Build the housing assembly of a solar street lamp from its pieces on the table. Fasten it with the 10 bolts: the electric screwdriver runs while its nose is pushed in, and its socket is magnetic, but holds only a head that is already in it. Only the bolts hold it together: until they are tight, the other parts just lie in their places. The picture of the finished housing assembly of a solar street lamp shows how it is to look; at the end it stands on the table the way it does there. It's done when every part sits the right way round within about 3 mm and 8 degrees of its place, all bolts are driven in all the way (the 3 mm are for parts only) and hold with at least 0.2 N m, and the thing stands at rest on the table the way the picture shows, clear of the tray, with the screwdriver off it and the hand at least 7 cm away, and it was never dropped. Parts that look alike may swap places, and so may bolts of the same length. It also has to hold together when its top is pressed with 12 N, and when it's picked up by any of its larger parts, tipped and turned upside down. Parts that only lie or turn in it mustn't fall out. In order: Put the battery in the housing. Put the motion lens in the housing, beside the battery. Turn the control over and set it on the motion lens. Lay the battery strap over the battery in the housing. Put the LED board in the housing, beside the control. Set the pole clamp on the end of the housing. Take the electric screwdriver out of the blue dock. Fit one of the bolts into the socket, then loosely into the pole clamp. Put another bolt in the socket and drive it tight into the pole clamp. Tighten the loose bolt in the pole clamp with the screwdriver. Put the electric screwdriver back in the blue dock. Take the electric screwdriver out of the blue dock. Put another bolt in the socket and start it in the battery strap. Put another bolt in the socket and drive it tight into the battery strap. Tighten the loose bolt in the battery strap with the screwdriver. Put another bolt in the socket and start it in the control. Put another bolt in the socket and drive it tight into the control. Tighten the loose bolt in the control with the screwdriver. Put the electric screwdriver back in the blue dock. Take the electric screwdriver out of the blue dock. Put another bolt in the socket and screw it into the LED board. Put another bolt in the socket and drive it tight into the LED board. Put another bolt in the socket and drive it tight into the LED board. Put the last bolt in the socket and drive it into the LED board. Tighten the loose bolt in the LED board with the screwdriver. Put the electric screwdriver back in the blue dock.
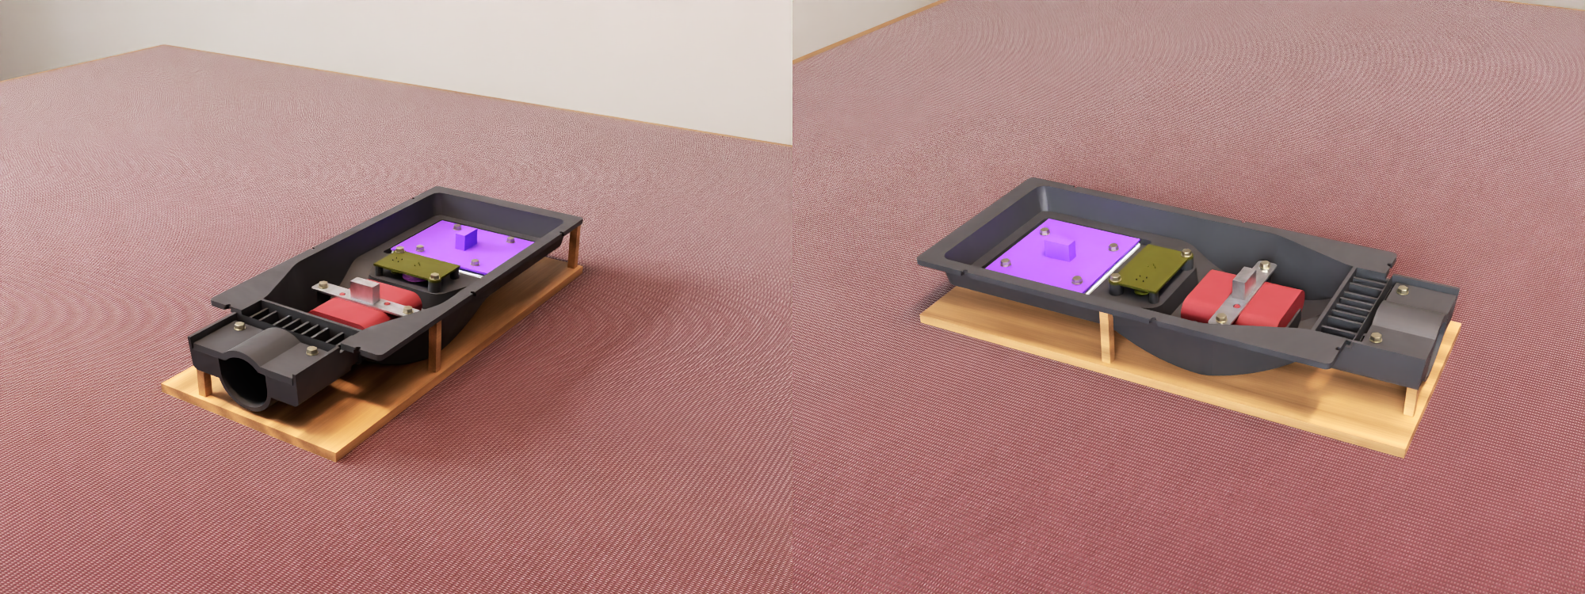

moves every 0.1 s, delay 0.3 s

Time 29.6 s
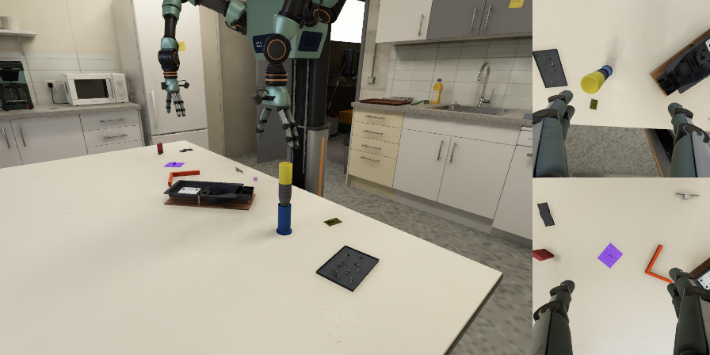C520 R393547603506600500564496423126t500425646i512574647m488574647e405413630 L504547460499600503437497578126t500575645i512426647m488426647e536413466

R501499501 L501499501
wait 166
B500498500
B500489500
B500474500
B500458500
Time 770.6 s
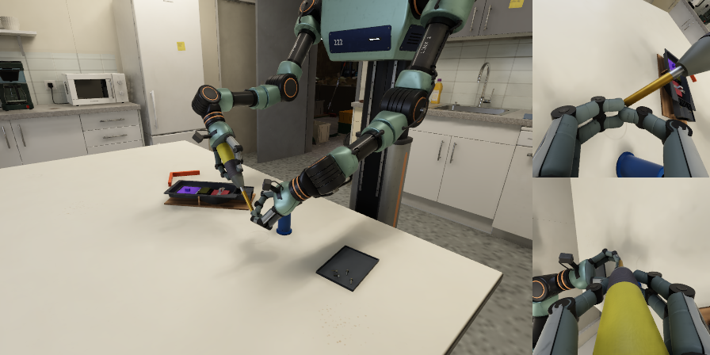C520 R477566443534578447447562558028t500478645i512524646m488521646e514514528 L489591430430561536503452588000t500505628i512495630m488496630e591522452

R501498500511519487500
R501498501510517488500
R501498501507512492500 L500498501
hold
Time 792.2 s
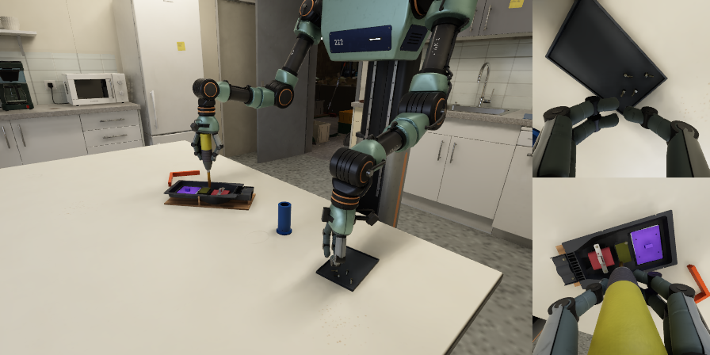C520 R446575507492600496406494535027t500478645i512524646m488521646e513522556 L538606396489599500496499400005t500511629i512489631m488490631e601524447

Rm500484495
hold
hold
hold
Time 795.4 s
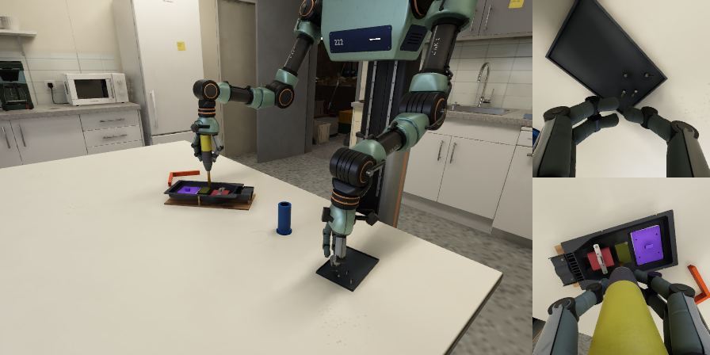C520 R446576507491600495406493535027t500478645i512524646m488521646e513522556 L538606396490599500496499400005t500511629i512489631m488490631e601524447

hold
hold
hold
hold
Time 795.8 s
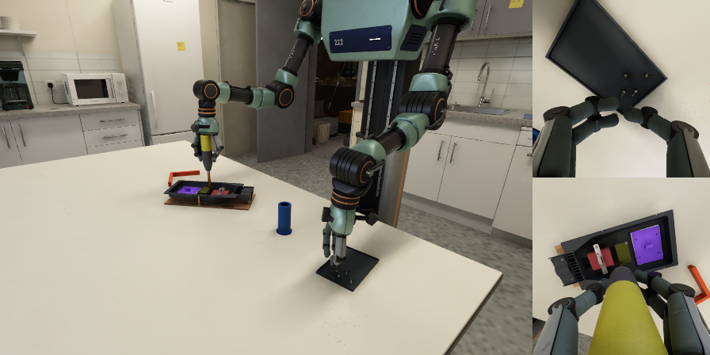C520 R446576507491600495406493535027t500478645i512524646m488521646e513522556 L538606396490599500496499400005t500511629i512489631m488490631e601524447

hold
hold
hold
hold
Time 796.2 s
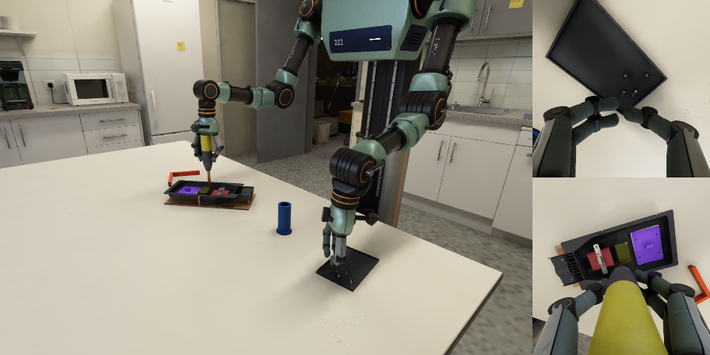C520 R446576507491600495406493535027t500478645i512524646m488521646e513522556 L538606396490599500496499400005t500511629i512489631m488490631e601524447

hold
hold
hold
hold
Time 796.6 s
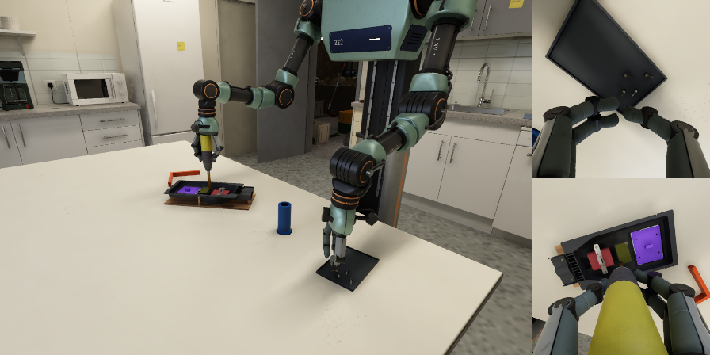C520 R446576507491600495406493535027t500478645i512524646m488521646e513522556 L538606396490599500496499400005t500511629i512489631m488490631e601524447

hold
hold
hold
Rm500485495
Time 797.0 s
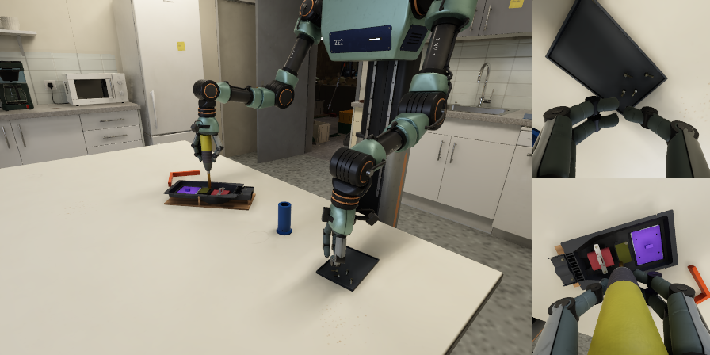C520 R446576507491600495406493535027t500478645i512524646m488521646e513522556 L538606396490599500496499400005t500511629i512489631m488490631e601524447

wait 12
R500501502499500498500 L501503501501503500500
R497499503499500496500 L501508501502506500500
R492499505497500492500 L501511500503508499500
R487500506496500489500 L501511500504508499500
R482502508494500485500 L500510500504508500500
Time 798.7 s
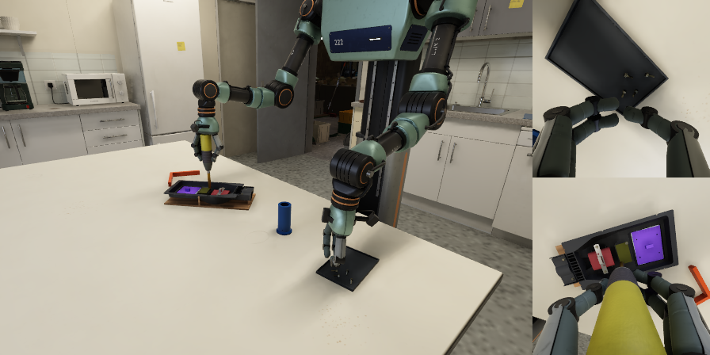C520 R446575507493600495406495535027t500478645i512524646m488521646e512522556 L538607396489599501493500400005t500511629i512489631m488490631e601524447

R481504508494500484500 L500509501503507500500
R481505509494500484500 L500509501
R484505508494500485500 L500508501
R488503507495500489500
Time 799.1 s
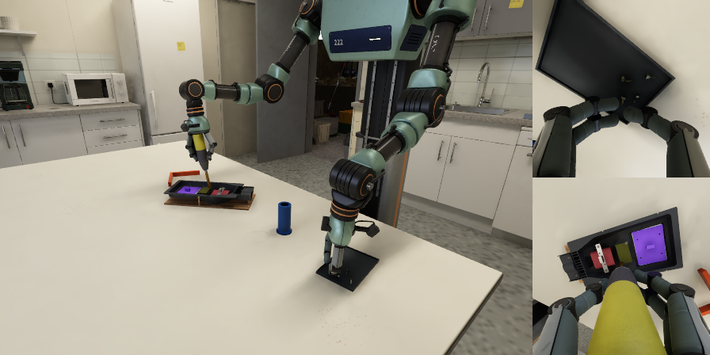C520 R441575509510599488407513534027t500478645i512524646m488521646e503516557 L538612396491599507482505402005t500511629i512489631m488490631e598521443

R494500505497500493500 L501501500t500497500i500503500m500504500
R499496501499500497500 Lt500496501i500505500m500505500
R501491500 Lt500496501i500505500m500505500
R502490499 Lt500501500i500501500m500501500
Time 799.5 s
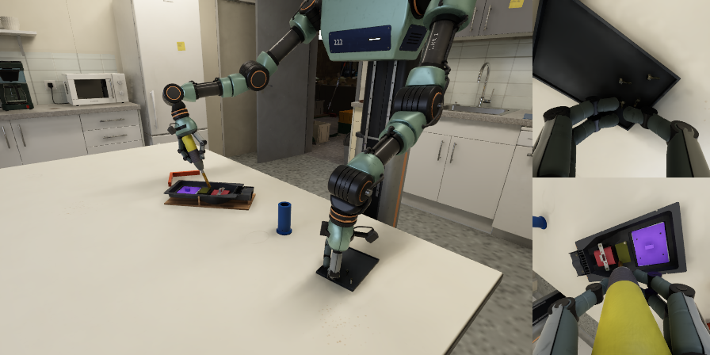C520 R435577511528594481411533532027t500478645i512524646m488521646e489504553 L538614396491599508480506402004t500511629i512489631m488490631e595520442

Lt500497498i500503498m500503498
L502499502t500493495i500506496m500506496
L502497502t500489493i500509495m500509495
L501492501
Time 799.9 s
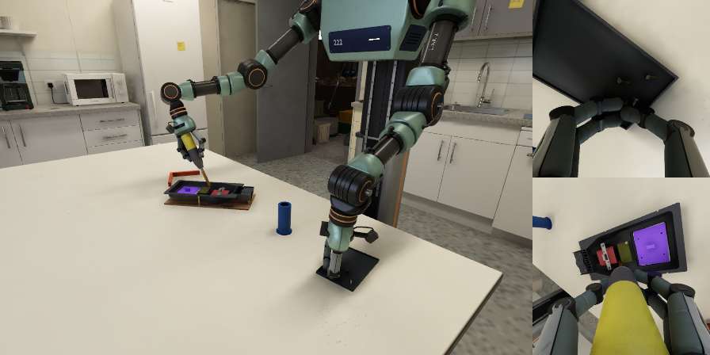C520 R435575511530593480412535532027t500478645i512524646m488521646e487502552 L537614396491599508480506402000t500508629i512493631m488494631e595520442

L502488501i500510494
L502487501t500492495i500506497m500506497
L502488501i500507497
L501492500i500507496
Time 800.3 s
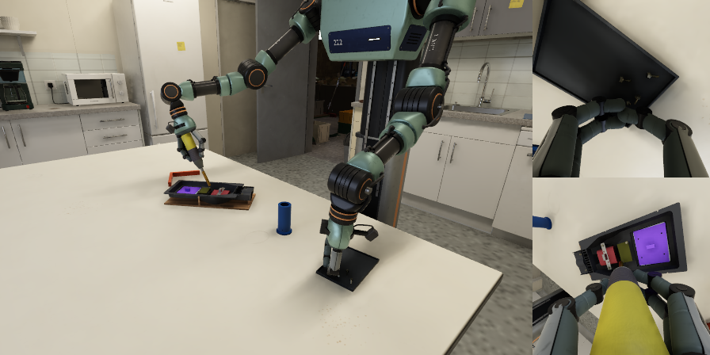C520 R435575511530593480412535532027t500478645i512524646m488521646e487502552 L537613396491599508480506402000t500504628i512497629m488499628e596520442

Li500506497m500505498
Lt500493496m500504498
Li500505497
Lt500494496m500503498
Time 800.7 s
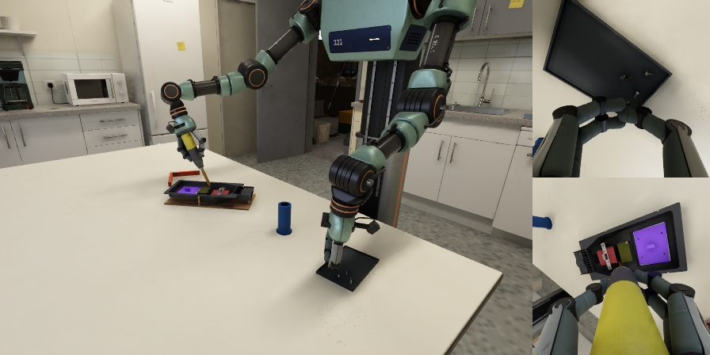C520 R435575511530593480412535532027t500478645i512524646m488521646e487502552 L538609397491599508480506402000t500504628i512497629m488499629e598522443

Lt500495497i500504498
hold
hold
hold
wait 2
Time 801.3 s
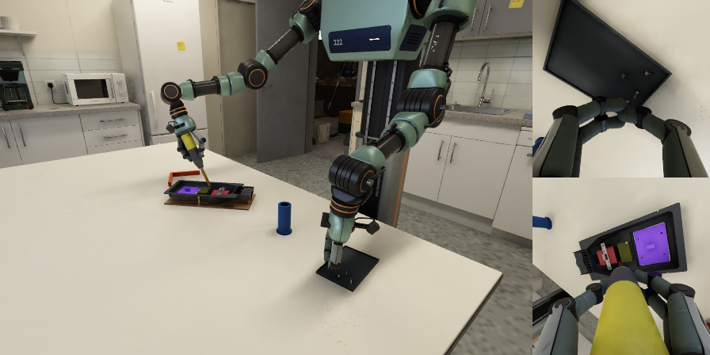C520 R435575511530593480412535532027t500478645i512524646m488521646e487502552 L538609397491599508480506402000t500504629i512497630m488498629e598521443

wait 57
L501498501
R504490499501500504500 L501491500
R509483497502500508500 L501484500
R513478495503498512500i500477491 L502482500
R514479493503494513500 L502486501
R509484490501489513500 L502492501
R504491487500485511500
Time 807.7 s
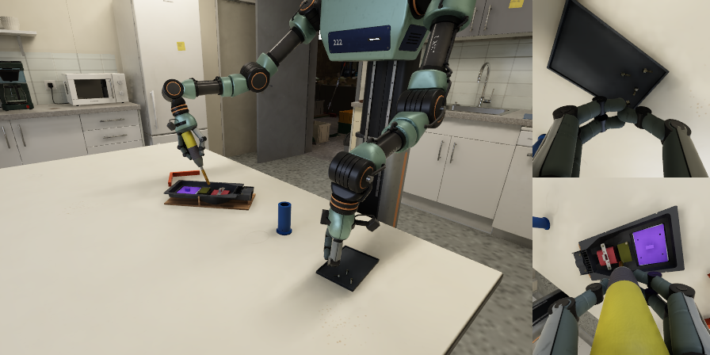C520 R436572511525595482410530533027t500478645i512524646m488521646e491506555 L537606396491599508480506402000t500504629i512497630m488498629e599522444

R500496487500484509500
R500496486500483509500
R501496487501483509500
R502496488501483509500
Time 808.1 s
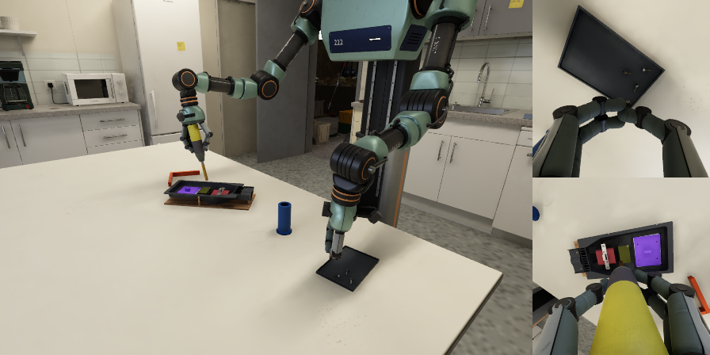C520 R439567507510599487403512520027t500478645i512524646m488521646e498513556 L538603397491599508480506402000t500504629i512497630m488498629e600522444

R501496490501484508500
R501498491501486507500
R501503494501491504500
R502508497
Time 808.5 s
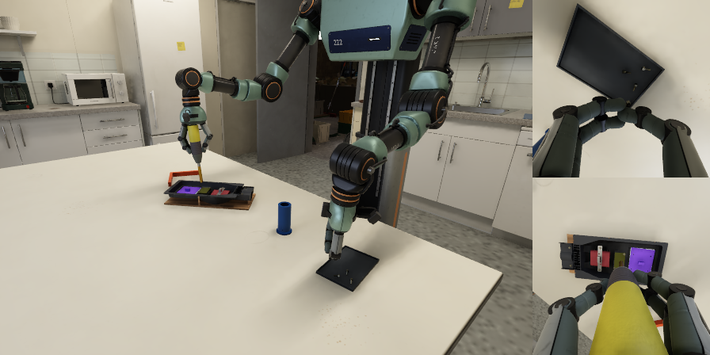C520 R439566502501599489400500497027t500478645i512524646m488521646e502515552 L538603397491599508480506402000t500504629i512497630m488498629e600522444

R501506500
hold
R501498501500500501500
hold
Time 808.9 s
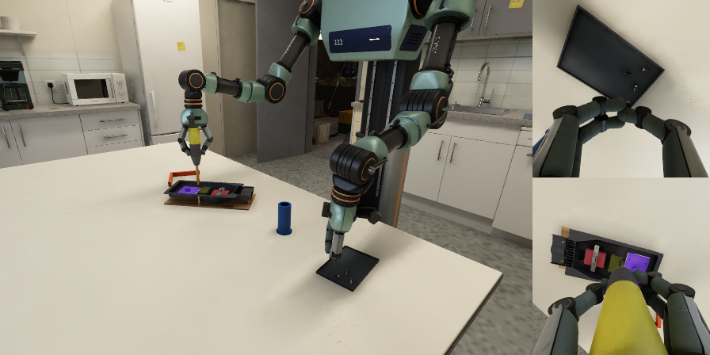C520 R439568499496599490402494483027t500478645i512524646m488521646e504516549 L538603397491599508480506402000t500504629i512497630m488498629e600522444

hold
hold
hold
hold
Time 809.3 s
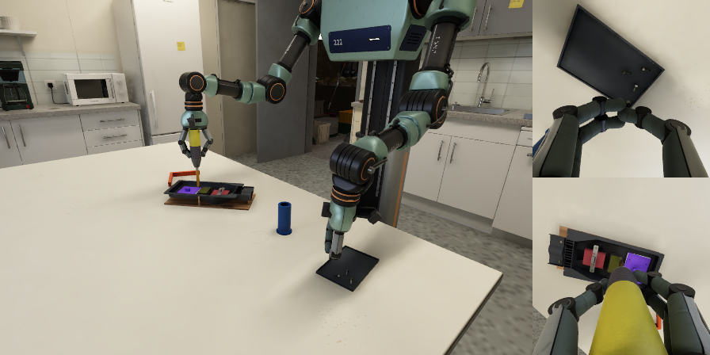C520 R439569499495599490402494483027t500478645i512524646m488521646e505516549 L538603397491599508480506402000t500504629i512497630m488498629e600522444

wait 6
R501498500
R502499498
R503500496
R503501496
R502501498
R501501500
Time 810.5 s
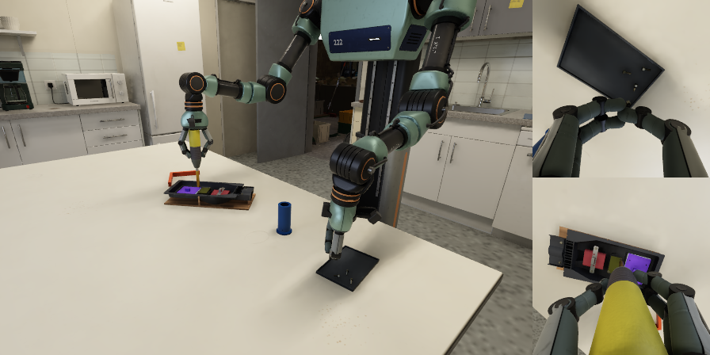C520 R439570499495599490402494483027t500478645i512524646m488521646e505516549 L538603397491599508480506402000t500504629i512497630m488498629e600522444

R501502501
R501502501
R501502501
R501501500
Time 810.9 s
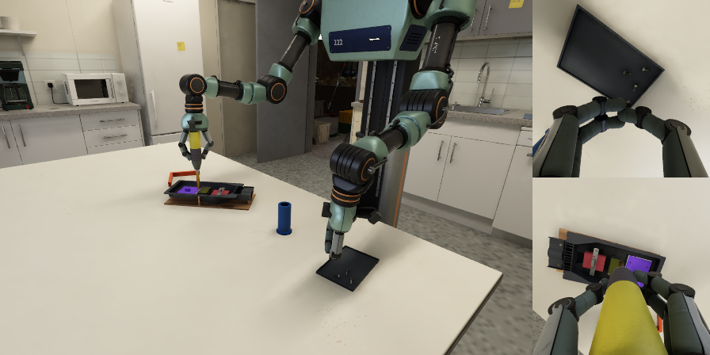C520 R439571498495599490402494483027t500478645i512524646m488521646e505516548 L538603397491599508480506402000t500504629i512497630m488498629e600522444

R501500500
R501499500
R501499501
R501500501
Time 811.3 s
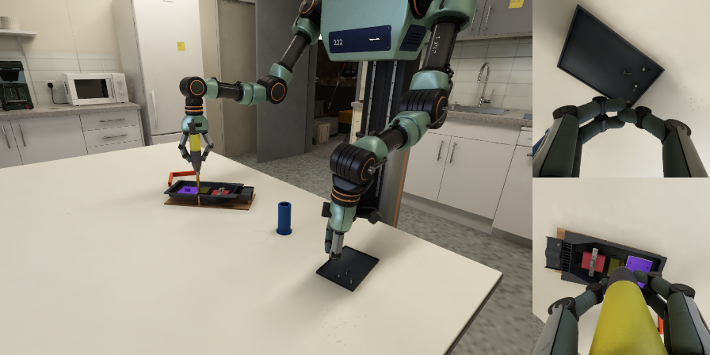C520 R439573498495599490402494483027t500478645i512524646m488521646e505516547 L538603397491599508480506402000t500504629i512497630m488498629e600522444

hold
R501499501
R501500501
hold
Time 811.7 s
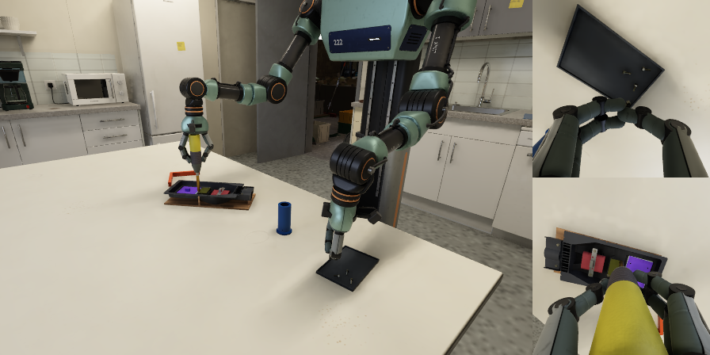C520 R439574498495599490402494483027t500478645i512524646m488521646e505516547 L538603397491599508480506402000t500504629i512497630m488498629e600522444

R501498501
hold
hold
R501498500
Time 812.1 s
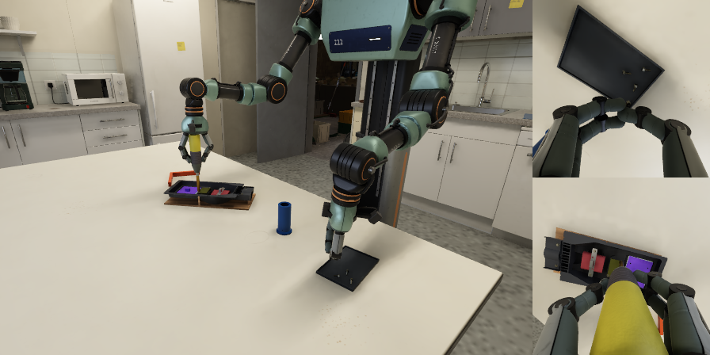C520 R439574498495599490402494483027t500478645i512524646m488521646e505516547 L538603397491599508480506402000t500504629i512497630m488498629e600522444

hold
hold
hold
hold
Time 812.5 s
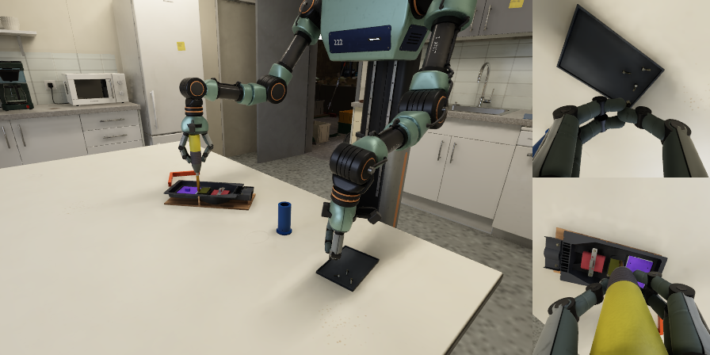C520 R439574498495599490402494483027t500478645i512524646m488521646e505516547 L538603397491599508480506402000t500504629i512497630m488498629e600522444

hold
hold
hold
hold
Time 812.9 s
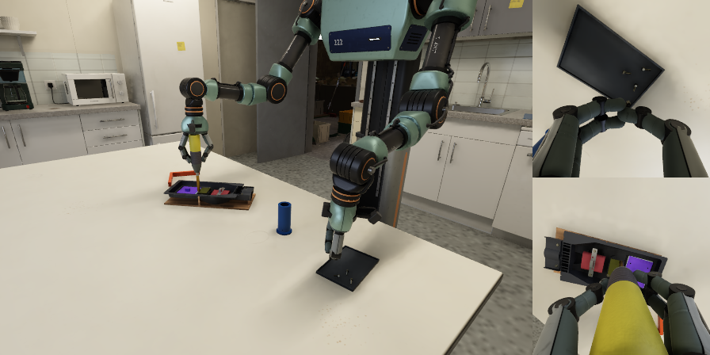C520 R439574498495599490402494483027t500478645i512524646m488521646e505516547 L538603397491599508480506402000t500504629i512497630m488498629e600522444

hold
hold
hold
hold
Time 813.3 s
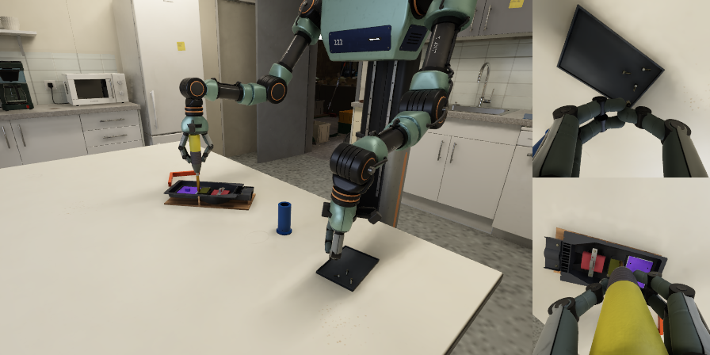C520 R439574498495599490402494483027t500478645i512524646m488521646e505516547 L538603397491599508480506402000t500504629i512497630m488498629e600522444

R501499501
R501502501
R501503501
R501504501
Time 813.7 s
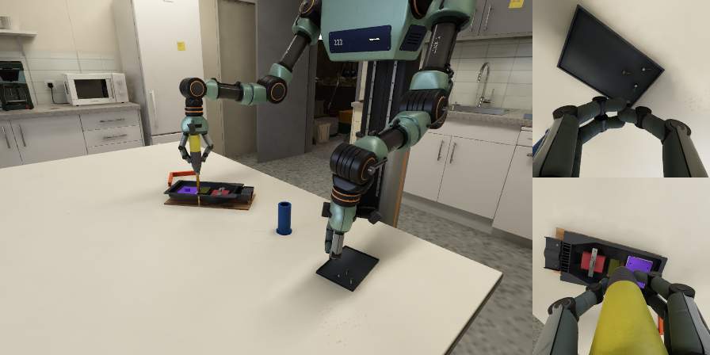C520 R439574498495599490402494483027t500478645i512524646m488521646e505516547 L538603397491599508480506402000t500504629i512497630m488498629e600522444

Rm500486496
R501503501
R501503501
R501503501
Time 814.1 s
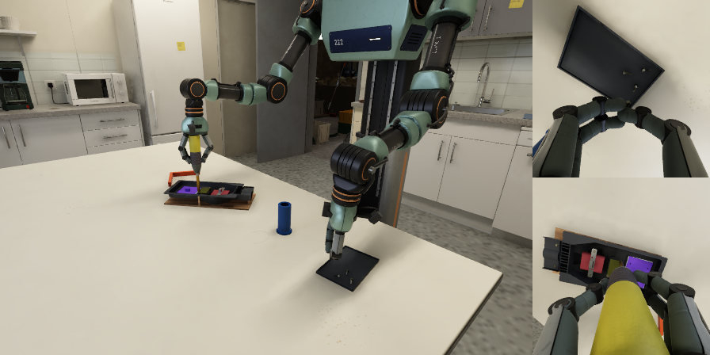C520 R439574498495599490402493483027t500478645i512524646m488521646e505516547 L538603397491599508480506402000t500504629i512497630m488498629e600522444

R502503501
hold
hold
R501503501
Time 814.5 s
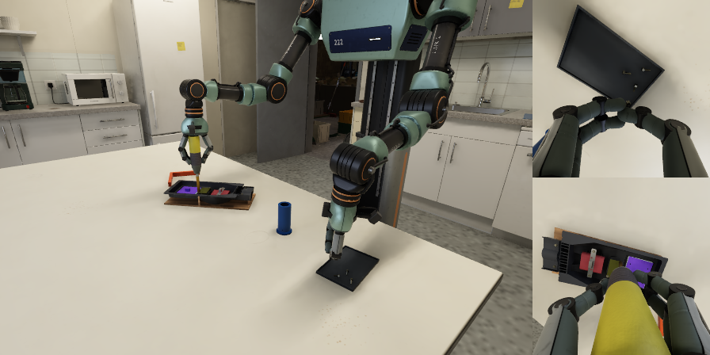C520 R439575498495599490402493483027t500478645i512524646m488521646e505516547 L538603397491599508480506402000t500504629i512497630m488498629e600522444

hold
R501503501
hold
R502503501
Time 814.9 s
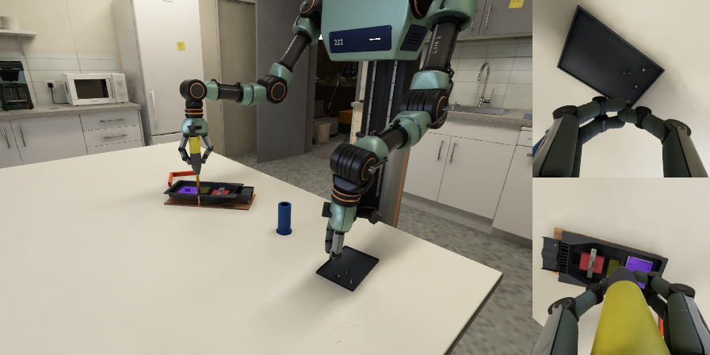C520 R439575498495599490402493483027t500478645i512524646m488521646e505516547 L538603397491599508480506402000t500504629i512497630m488498629e600522444

hold
R502504501
hold
R501503501
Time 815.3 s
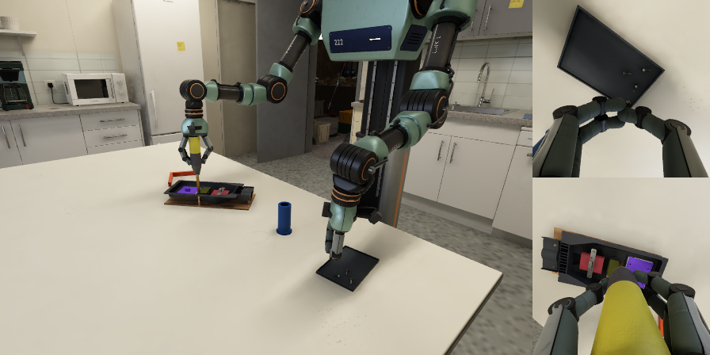C520 R439575497495599490402493483027t500478645i512524646m488521646e505516547 L538603397491599508480506402000t500504629i512497630m488498629e600522444

hold
R501503501
hold
hold
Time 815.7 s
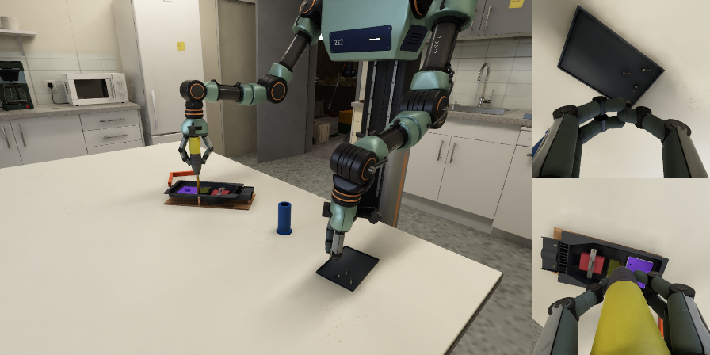C520 R439575497495599490402493483027t500478645i512524646m488521646e505516547 L538603397491599508480506402000t500504629i512497630m488498629e600522444

hold
Rm500485495
hold
hold
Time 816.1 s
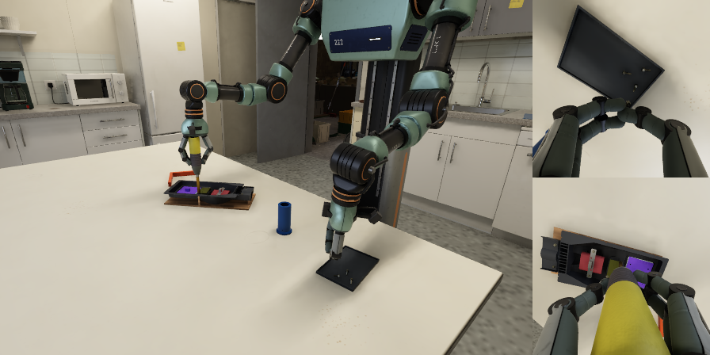C520 R439576497495599490402493482027t500478645i512524646m488521646e505516547 L538603397491599508480506402000t500504629i512497630m488498629e600522444

hold
hold
hold
hold
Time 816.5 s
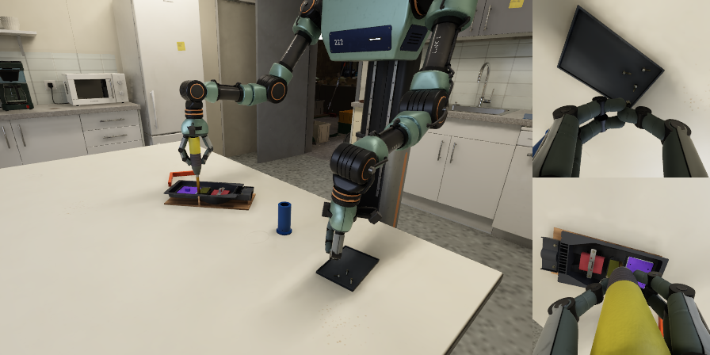C520 R439576497495599490402493483027t500478645i512524646m488521646e505516547 L538603397491599508480506402000t500504629i512497630m488498629e600522444

hold
hold
hold
R503502502500500501500
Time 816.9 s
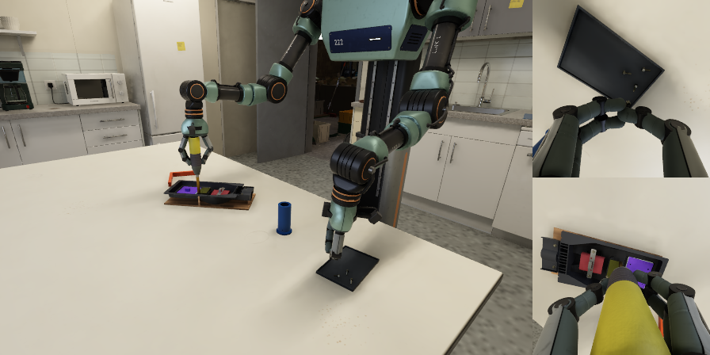C520 R439576497495599490402493483027t500478645i512524646m488521646e505516547 L538603397491599508480506402000t500504629i512497630m488498629e600522444

R505500502499500503500
R510500503499500507500
R516501503498500512500
R520504504497500515500
